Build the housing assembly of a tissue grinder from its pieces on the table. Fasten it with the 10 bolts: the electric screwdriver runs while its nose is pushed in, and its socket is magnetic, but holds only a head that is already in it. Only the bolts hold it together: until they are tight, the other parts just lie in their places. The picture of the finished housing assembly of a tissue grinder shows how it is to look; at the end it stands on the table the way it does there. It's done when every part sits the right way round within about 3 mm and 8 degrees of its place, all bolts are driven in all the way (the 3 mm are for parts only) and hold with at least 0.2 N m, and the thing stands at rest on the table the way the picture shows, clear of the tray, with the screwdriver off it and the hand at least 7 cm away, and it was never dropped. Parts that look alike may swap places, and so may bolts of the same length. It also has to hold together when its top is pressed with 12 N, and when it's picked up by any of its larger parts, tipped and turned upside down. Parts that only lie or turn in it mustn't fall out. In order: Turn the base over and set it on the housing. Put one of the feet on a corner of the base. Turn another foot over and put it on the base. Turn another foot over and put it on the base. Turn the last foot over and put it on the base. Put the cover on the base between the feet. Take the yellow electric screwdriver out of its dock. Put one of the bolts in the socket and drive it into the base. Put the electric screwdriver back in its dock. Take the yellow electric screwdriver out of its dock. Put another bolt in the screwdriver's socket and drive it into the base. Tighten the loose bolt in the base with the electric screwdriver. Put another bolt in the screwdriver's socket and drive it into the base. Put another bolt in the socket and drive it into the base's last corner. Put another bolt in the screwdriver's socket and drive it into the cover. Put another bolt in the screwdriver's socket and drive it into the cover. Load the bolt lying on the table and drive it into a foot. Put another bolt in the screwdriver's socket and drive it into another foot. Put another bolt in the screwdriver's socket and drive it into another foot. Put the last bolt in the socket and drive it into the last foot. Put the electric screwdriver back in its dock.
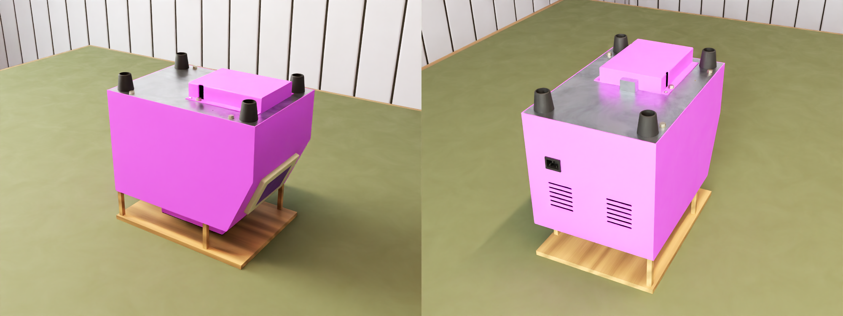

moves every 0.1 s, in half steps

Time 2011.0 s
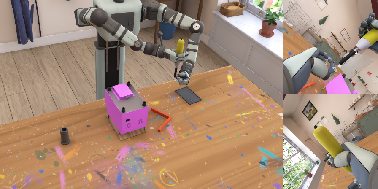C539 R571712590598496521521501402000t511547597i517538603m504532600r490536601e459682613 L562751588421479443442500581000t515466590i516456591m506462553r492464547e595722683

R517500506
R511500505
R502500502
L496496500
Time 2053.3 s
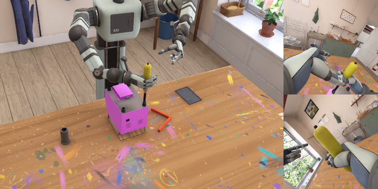C539 R530723550593495535535499406000t511547597i517537603m504532600r490536601e433699601 L542702561423534445442500581060t513511603i513413604m506464562r492466556e578672677

hold
hold
hold
hold
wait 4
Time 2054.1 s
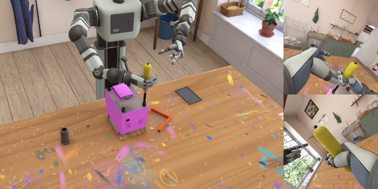C539 R530723550593495535535499406000t511547597i517537603m504532600r490536601e433699601 L542702561423534445442500581060t513511603i513413604m506464562r492466556e578672677

hold
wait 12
R498498504
R499500506
R498500504
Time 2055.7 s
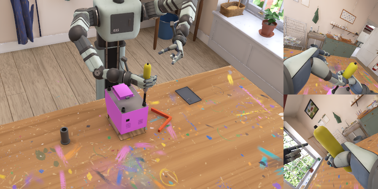C539 R530723550593495535535499406000t511547597i517537603m504532600r490536601e433699601 L542702561424534445442500581060t513511603i513413604m506464562r492466556e578672677

R498500502
R500498502
R500500502
R500500500
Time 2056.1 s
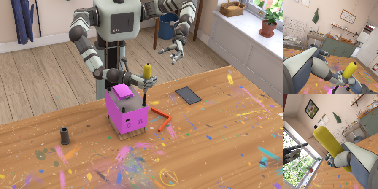C539 R530723550593495535535499406000t511547597i517537603m504532600r490536601e433700601 L542702562424534445442500581060t513511603i513413604m506464562r492466556e578672677

R500498500
hold
R498498504
hold
R497498506
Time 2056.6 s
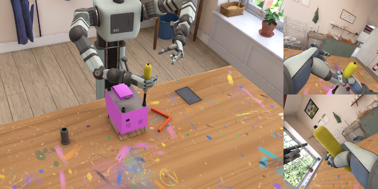C539 R530723550593495535535499406000t511547597i517537603m504532600r490536601e433700601 L542702561424534445442500581060t513511603i513413604m506464562r492466556e578672677

R497498508
hold
R498496504
R500496502
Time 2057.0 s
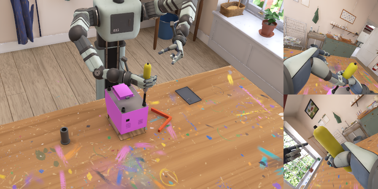C539 R530723551593496535535499406000t511547597i517537603m504532600r490536601e433699601 L542702561423534445442500581060t513511603i513413604m506464562r492466556e578672677

R500496500
R500496500
R500496500
R500498500
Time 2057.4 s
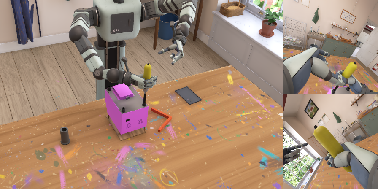C539 R530723550593495535535499407000t511547597i517537603m504532600r490536601e433700601 L542702561423534445442500581060t513511603i513413604m506464562r492466556e578672677

R500498502
R499498506
hold
R497498506
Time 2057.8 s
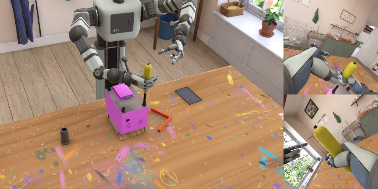C539 R531723550593495535535499406000t511547597i517537603m504532600r490536601e433700601 L542702561424534445442500581060t513511603i513413604m506464562r492466556e578672677

R497496506
R497498506
hold
R500496502
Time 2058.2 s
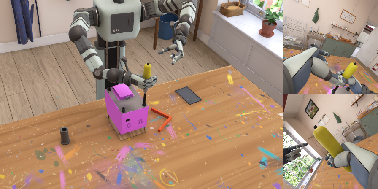C539 R530723551593495535535499406000t511547597i517537603m504532600r490536601e433700601 L542702561424534445442500581060t513511603i513413604m506464562r492466556e578672677

R500498500
R500498500
R500496500
hold
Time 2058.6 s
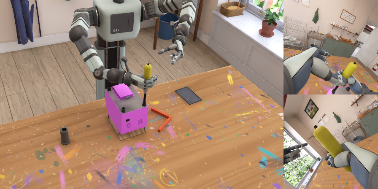C539 R530723550593495535535499406000t511547597i517537603m504532600r490536601e433700601 L542702562423534445442500581060t513511603i513413604m506464562r492466556e578672677

hold
R497498506
hold
hold
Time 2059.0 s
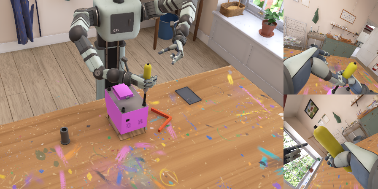C539 R530723550593495535535499406000t511547597i517537603m504532600r490536601e433700601 L542702561423534445442500581060t513511603i513413604m506464562r492466556e578672677

hold
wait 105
R498496502
hold
hold
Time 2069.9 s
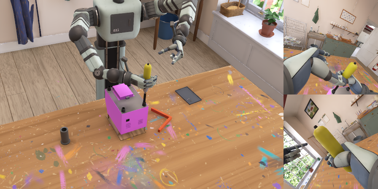C539 R530723550593496535535499406000t511547597i517537603m504532600r490536601e433700601 L542702561423534445442500581060t513511603i513413604m506464562r492466556e578672677

R500494504
hold
hold
hold
hold
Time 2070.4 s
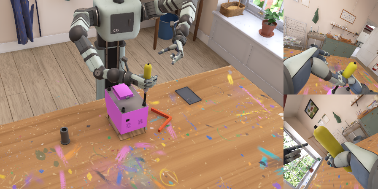C539 R531723550593495535535499406000t511547597i517537603m504532600r490536601e433700601 L542702561423534445442500581060t513511603i513413604m506464562r492466556e578672677

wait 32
R496498502
hold
hold
R498498504
R498500504
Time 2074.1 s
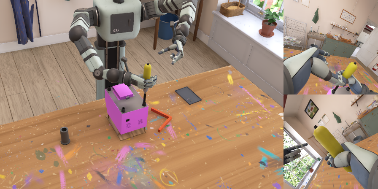C539 R530723550593495535535499406000t511547597i517537603m504532600r490536601e433700601 L542702561423534445442500581060t513511603i513413604m506464562r492466556e578672677

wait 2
R500500502
hold
R500500500
R500498500
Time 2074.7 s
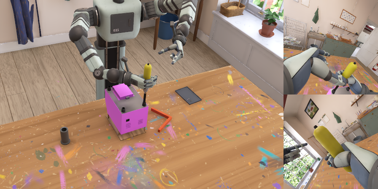C539 R530723550593496535535499406000t511547597i517537603m504532600r490536601e433700601 L542702562424534445442500581060t513511603i513413604m506464562r492466556e578672677

R500498502
R499498506
R497496506
R497496506
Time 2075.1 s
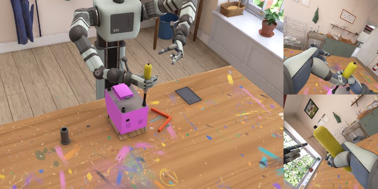C539 R531723550593496535535500406000t511547597i517537603m504532600r490536601e433700601 L542702561423534445442500581060t513511603i513413604m506464562r492466556e578672677

hold
R499496506
hold
R498496502
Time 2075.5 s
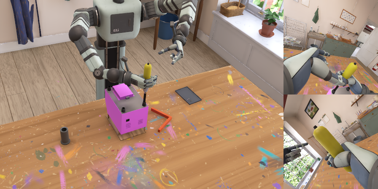C539 R530723551593495535535499406000t511547597i517537603m504532600r490536601e433699601 L542702561423534445442500581060t513511603i513413604m506464562r492466556e578672677

R498496500
R500496498
hold
R500498500
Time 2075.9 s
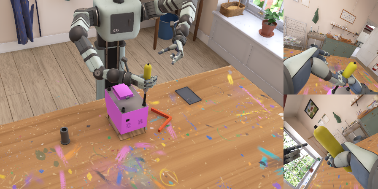C539 R530723550593495535535500407000t511547597i517537603m504532600r490536601e433700601 L542702561424534445442500581060t513511603i513413604m506464562r492466556e578672677

R498498502
R496498504
R497498506
R497498506
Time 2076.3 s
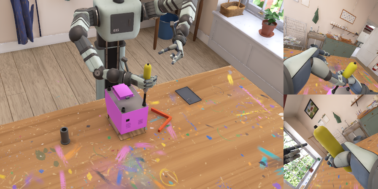C539 R530723550593495535535499406000t511547597i517537603m504532600r490536601e433700601 L542702562424534445442500581060t513511603i513413604m506464562r492466556e578672677

R497498506
R497498506
R496498504
R498498502
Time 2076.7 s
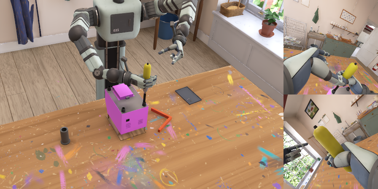C539 R530723551593495535535499406000t511547597i517537603m504532600r490536601e433700601 L542702561423534445442500581060t513511603i513413604m506464562r492466556e578672677

R500498500
R500498500
R500498500
hold
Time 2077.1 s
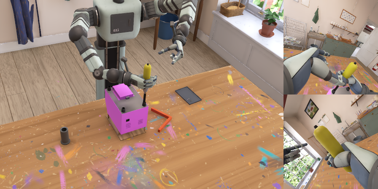C539 R530723550593495535535499406000t511547597i517537603m504532600r490536601e433700601 L542702562423534445442500581060t513511603i513413604m506464562r492466556e578672677

hold
R498496504
hold
R498496504
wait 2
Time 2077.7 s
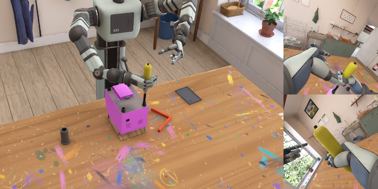C539 R530723550593495535535499406000t511547597i517537603m504532600r490536601e433700601 L542702561423534445442500581060t513511603i513413604m506464562r492466556e578672677

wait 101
R500498504
hold
hold
hold
R498500504
hold
hold
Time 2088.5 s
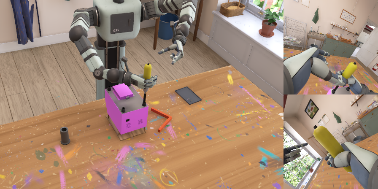C539 R530723550593495535535499406000t511547597i517537603m504532600r490536601e433700601 L542702562424534445442500581060t513511603i513413604m506464562r492466556e578672677

R500498502
hold
hold
R498496502
R500496500
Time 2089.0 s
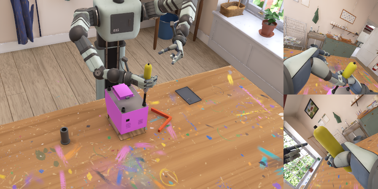C539 R531723550593496535535499406000t511547597i517537603m504532600r490536601e433700601 L542702561424534445442500581060t513511603i513413604m506464562r492466556e578672677

R500496502
R498496504
R497496506
R497496508
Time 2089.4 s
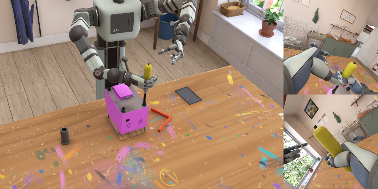C539 R531723550593495535535500406000t511547597i517537603m504532600r490536601e433700601 L542702561423534445442500581060t513511603i513413604m506464562r492466556e578672677

hold
R499498506
hold
R498498502
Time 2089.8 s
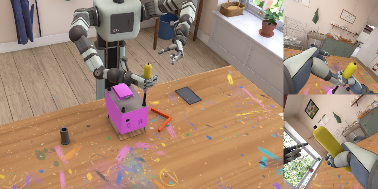C539 R531723551593495535535499406000t511547597i517537603m504532600r490536601e433699601 L542702561423534445442500581060t513511603i513413604m506464562r492466556e578672677

R500498500
R500498498
hold
R500496500
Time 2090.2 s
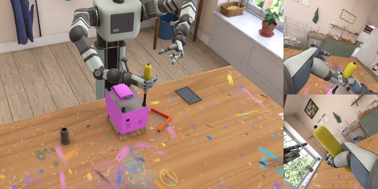C539 R531724550593495535535500407000t511547597i517537603m504532600r490536601e433700601 L542702561424534445442500581060t513511603i513413604m506464562r492466556e578672677

hold
R496496504
R497498506
R497498508
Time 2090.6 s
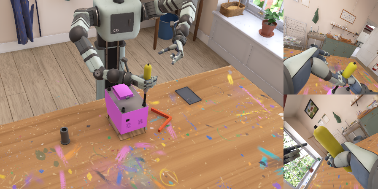C539 R530724550593495535535499406000t511547597i517537603m504532600r490536601e433700601 L542702561423534445442500581060t513511603i513413604m506464562r492466556e578672677

R497498508
R497498506
hold
R498498502
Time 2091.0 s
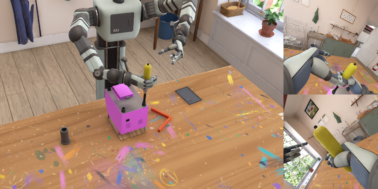C539 R530724551593495535535499406000t511547597i517537603m504532600r490536601e433700601 L542702561423534445442500581060t513511603i513413604m506464562r492466556e578672677

R498498500
R500498500
R500500500
hold
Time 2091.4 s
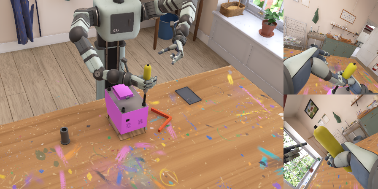C539 R530724550593495535535499406000t511547597i517537603m504532600r490536601e433701601 L542702561424534445442500581060t513511603i513413604m506464562r492466556e578672677

R500498504
hold
R499498506
hold
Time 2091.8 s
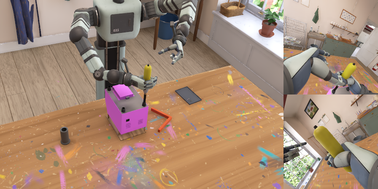C539 R531725550593495535535499406000t511547597i517537603m504532600r490536601e434701601 L542702561423534445442500581060t513511603i513413604m506464562r492466556e578672677

R498496504
hold
hold
hold
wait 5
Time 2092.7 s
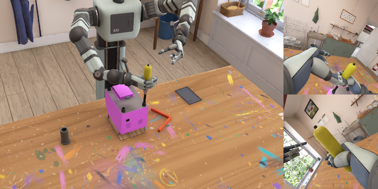C539 R531725550593495535535499406000t511547597i517537603m504532600r490536601e434701601 L542702561423534445442500581060t513511603i513413604m506464562r492466556e578672677

hold
hold
hold
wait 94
R498498502
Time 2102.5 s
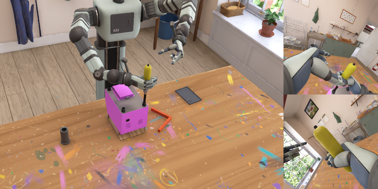C539 R531725550593495535535499406000t511547597i517537603m504532600r490536601e433701601 L542702561423534445442500581060t513511603i513413604m506464562r492466556e578672677

hold
R498498504
R498498504
hold
R498498504
hold
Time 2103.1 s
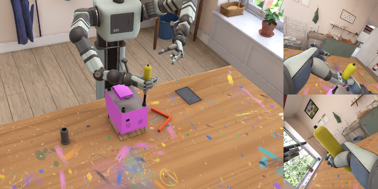C539 R530725550593495535535499406000t511547597i517537603m504532600r490536601e434701600 L542702561424534445442500581060t513511603i513413604m506464562r492466556e578672677

R500500502
hold
R500500502
R500498500
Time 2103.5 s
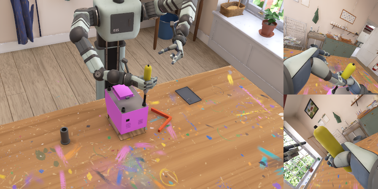C539 R531725550593495535535499406000t511547597i517537603m504532600r490536601e434701600 L542702562424534445442500581060t513511603i513413604m506464562r492466556e578672677

hold
R498498504
R497498506
R497498506
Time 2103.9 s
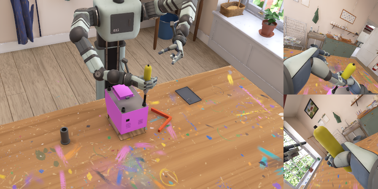C539 R531725550593496535535499406000t511547597i517537603m504532600r490536601e434701600 L542702561423534445442500581060t513511603i513413604m506464562r492466556e578672677

R497496508
hold
hold
R500496502
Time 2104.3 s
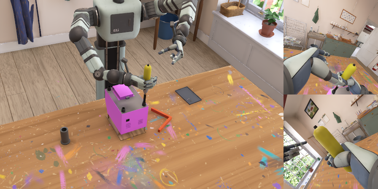C539 R530725551593495535535499406000t511547597i517537603m504532600r490536601e433701601 L542702561423534445442500581060t513511603i513413604m506464562r492466556e578672677

R500496500
R500498500
R500498500
R500498500
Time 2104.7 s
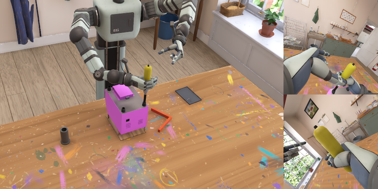C539 R531725550593495535535500406000t511547597i517537603m504532600r490536601e434701600 L542702562424534445442500581060t513511603i513413604m506464562r492466556e578672677

R498496500
R496496502
R496496504
R497498506
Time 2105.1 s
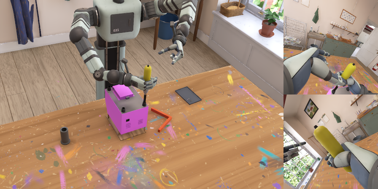C539 R531725550593495535535500406000t511547597i517537603m504532600r490536601e434701600 L542702561424534445442500581060t513511603i513413604m506464562r492466556e578672677

R497498508
R497498508
R496498504
hold
